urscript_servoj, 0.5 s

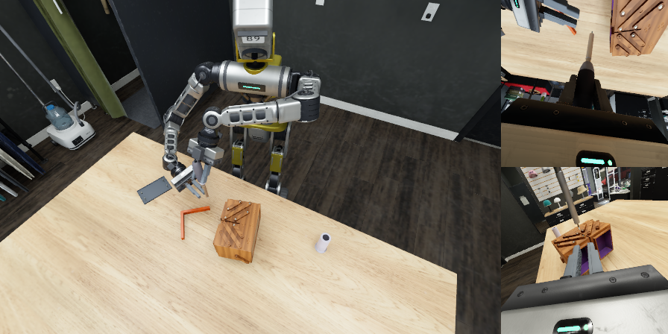R joints 20 40 -30 94 -63 36 -70, 519 -116 179, 50 86 -12, 86 -51 -8, 13. L joints 111 6 -98 78 -96 68 -123, 548 -72 343, 51 -18 -84, 34 94 0, 29. Torso joints 424. Base. Camera 969 240 1000, -60 -18 -78, -25 97 -3
servoj([0.3530, 0.6911, -0.5167, 1.6469, -1.1042, 0.6293, -1.2170]) # right
rq_move(224) # right
servoj([1.9301, 0.0983, -1.7180, 1.3700, -1.6796, 1.1953, -2.1489]) # left
rq_move(187) # left
set_torso([0.424])
set_base([0.000, 0.000, 0.0000])

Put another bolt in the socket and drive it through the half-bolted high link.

servoj([0.4638, 1.0269, -0.7190, 1.7656, -1.1332, 0.6020, -0.3859]) # right
rq_move(210) # right
servoj([1.8560, 0.2452, -1.7337, 1.3247, -1.6852, 1.1155, -2.3544]) # left
rq_move(210) # left
set_base([0.000, 0.000, -0.0001])
